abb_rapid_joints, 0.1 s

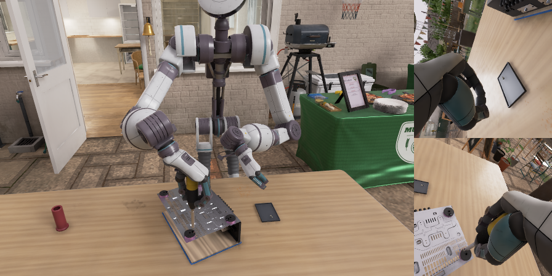R joints 57 29 -28 77 64 -86 -38, 789 -219 256, -4 -5 -100, 50 86 -7, 24, tips 21 34 152, 34 77 154, 9 80 153. L joints 27 21 -54 114 -31 -105 32, 537 109 100, 8 63 -77, -99 0 -10, 0, tips 24 -50 132, 28 -66 134, 9 -56 79. Torso joints 560. Base. Camera 1485 -258 782, -90 11 -42, 13 99 -1
T_ROB_R: MoveAbsJ [56.8,28.6,-27.6,77.0,64.1,-85.8,-38.2], vmax, fine, tool0;
T_ROB_R: g_MoveTo 24.1;
T_ROB_R: Set_thumb [21.1,33.8,152.5];
T_ROB_R: Set_index [34.4,76.7,154.2];
T_ROB_R: Set_middle [8.8,79.8,153.4];
T_ROB_L: MoveAbsJ [26.7,20.6,-53.5,113.7,-30.8,-104.7,31.5], vmax, fine, tool0;
T_ROB_L: g_MoveTo 0.0;
T_ROB_L: Set_thumb [24.4,-50.2,132.4];
T_ROB_L: Set_index [28.1,-66.2,134.3];
T_ROB_L: Set_middle [9.0,-55.7,78.6];
Set_torso [559.7];
Set_base [0.0,0.0,0.0];

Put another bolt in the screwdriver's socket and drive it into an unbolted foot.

T_ROB_R: MoveAbsJ [56.8,28.6,-27.6,77.2,64.1,-85.8,-38.1], vmax, fine, tool0;
T_ROB_R: g_MoveTo 8.6;
T_ROB_R: Set_thumb [23.6,65.7,141.5];
T_ROB_R: Set_index [31.3,63.4,149.5];
T_ROB_R: Set_middle [7.9,63.7,146.4];
T_ROB_L: MoveAbsJ [26.9,21.3,-55.7,114.5,-33.2,-105.2,28.7], vmax, fine, tool0;
T_ROB_L: Set_thumb [25.3,-54.2,130.4];
T_ROB_L: Set_index [28.7,-62.6,132.4];
T_ROB_L: Set_middle [8.9,-55.9,79.4];
Set_base [0.0,0.2,0.0];
